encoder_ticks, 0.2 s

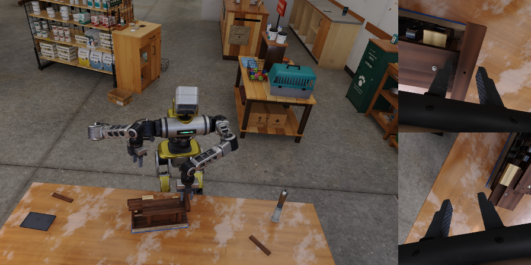R joints 125 74 -90 123 -62 112 -66, 301 -299 300, 0 0 -100, 87 50 0, 41. L joints 106 -3 -104 65 -70 84 -118, 476 -64 177, 0 0 -100, 5 100 0, 38. Torso joints 341. Base. Camera 1472 -316 1346, -78 23 -58, 22 97 8
3472,2890,1020,3445,1340,3324,1301,41,3249,2013,867,2784,1254,3002,703,38,341,0,0,2048

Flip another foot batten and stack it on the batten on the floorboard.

3472,2890,1020,3445,1340,3324,1301,41,3248,2014,866,2786,1252,2998,704,38,341,0,0,2048
